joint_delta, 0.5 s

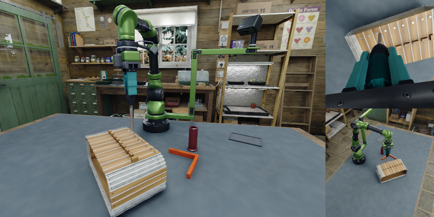R joints 3 8 3 89 -31 100 20, 381 -1 291, -1 1 -100, 78 63 0, 31. Camera 864 198 366, -95 -17 -26, -18 98 0

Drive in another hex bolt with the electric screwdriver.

R473520490487506489522470
